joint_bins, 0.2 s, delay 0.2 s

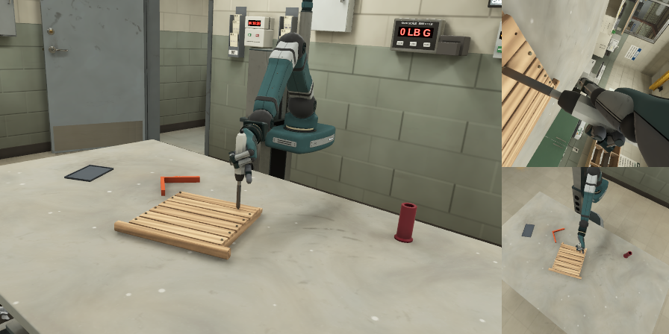R joints 73 41 92 -28 -74, 257 -728 158, -34 -86 -37, 92 -38 5, 0, tips 66 96 79, 21 32 70, 5 34 59. Torso joints 508. Base. Camera 977 -1580 501, -57 77 -29, 79 60 6

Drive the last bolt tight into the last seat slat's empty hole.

128 128 128 128 128 0 128 128 128 128 128 128 128 128 128 128 128 128 128
